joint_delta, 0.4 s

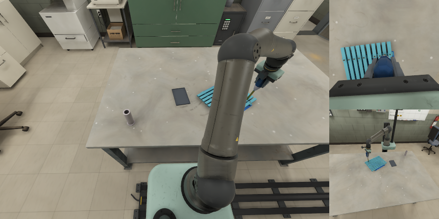R joints 5 45 -53 83 37 55 -1, 533 -402 168, 13 -23 -96, -87 -49 0, 33. Torso joints 434. Base. Camera 4 149 674, 57 -1 -82, -2 -100 0

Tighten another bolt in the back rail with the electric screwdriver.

R498493494475487529516490
